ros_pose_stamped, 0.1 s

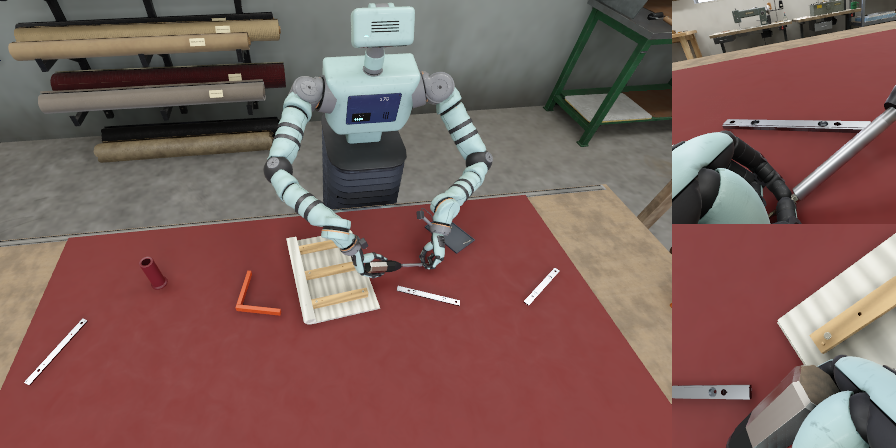R 646 -60 76, -6 93 -36, 42 -31 -85, 24, tips 12 19 104, 19 58 105, 3 53 105. L 610 90 4, 13 -55 -82, -97 -23 0, 0, tips 14 -35 89, 16 -45 91, 5 -38 53. Base. Camera 1255 -294 981, -66 10 -75, 13 99 1
right_pose: {position: {x: 0.6460, y: -0.0600, z: 0.0755}, orientation: {x: -0.803, y: -0.196, z: -0.096, w: 0.555}}
right_gripper: {position: 0.0242}
right_thumb: {thumb_x: 0.0115, thumb_y: 0.0187, thumb_z: 0.1041}
right_index: {index_x: 0.0193, index_y: 0.0576, index_z: 0.1055}
right_middle: {middle_x: 0.0030, middle_y: 0.0535, middle_z: 0.1054}
left_pose: {position: {x: 0.6103, y: 0.0899, z: 0.0039}, orientation: {x: 0.749, y: -0.592, z: 0.235, w: 0.184}}
left_gripper: {position: 0.0000}
left_thumb: {thumb_x: 0.0142, thumb_y: -0.0349, thumb_z: 0.0890}
left_index: {index_x: 0.0158, index_y: -0.0454, index_z: 0.0905}
left_middle: {middle_x: 0.0054, middle_y: -0.0376, middle_z: 0.0530}
base: {forward: 0.0000, left: 0.0000, turn_left: 0.000}

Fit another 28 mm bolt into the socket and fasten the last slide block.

right_pose: {position: {x: 0.6444, y: -0.0536, z: 0.0747}, orientation: {x: -0.802, y: -0.196, z: -0.096, w: 0.556}}
right_gripper: {position: 0.0093}
right_thumb: {thumb_x: 0.0151, thumb_y: 0.0378, thumb_z: 0.0990}
right_index: {index_x: 0.0176, index_y: 0.0415, index_z: 0.1004}
right_middle: {middle_x: 0.0033, middle_y: 0.0487, middle_z: 0.1040}
left_pose: {position: {x: 0.6104, y: 0.0878, z: 0.0046}, orientation: {x: 0.748, y: -0.592, z: 0.236, w: 0.185}}
left_thumb: {thumb_x: 0.0170, thumb_y: -0.0457, thumb_z: 0.0812}
left_index: {index_x: 0.0170, index_y: -0.0386, index_z: 0.0873}
left_middle: {middle_x: 0.0053, middle_y: -0.0377, middle_z: 0.0536}
base: {forward: -0.0001, left: 0.0002, turn_left: 0.000}
